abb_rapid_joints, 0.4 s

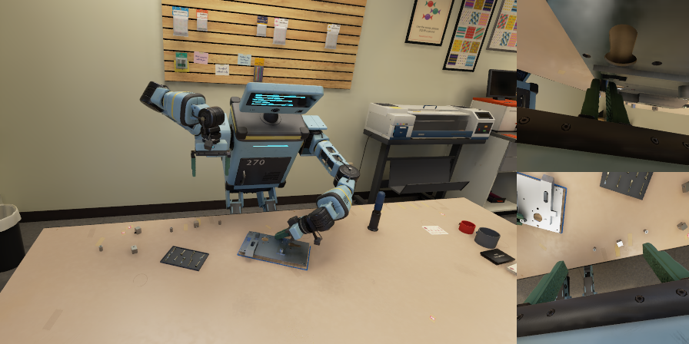R joints 10 128 36 117 126 -82 43, 415 -311 292, 0 0 -100, 0 -100 0, 110. L joints 104 12 -89 61 128 -78 87, 494 -40 36, -53 -55 -64, 72 -69 0, 11. Torso joints 354. Base. Camera 1453 -442 731, -88 27 -38, 26 96 7
T_ROB_R: MoveAbsJ [10.0,128.2,35.9,116.5,125.9,-82.5,42.9], vmax, fine, tool0;
T_ROB_R: g_MoveTo 110.0;
T_ROB_L: MoveAbsJ [104.2,11.7,-89.3,61.4,128.2,-78.1,86.6], vmax, fine, tool0;
T_ROB_L: g_MoveTo 11.1;
Set_torso [353.9];
Set_base [0.0,0.0,0.0];

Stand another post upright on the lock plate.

T_ROB_L: MoveAbsJ [104.2,11.7,-89.3,61.5,128.1,-78.1,86.7], vmax, fine, tool0;
T_ROB_L: g_MoveTo 26.0;
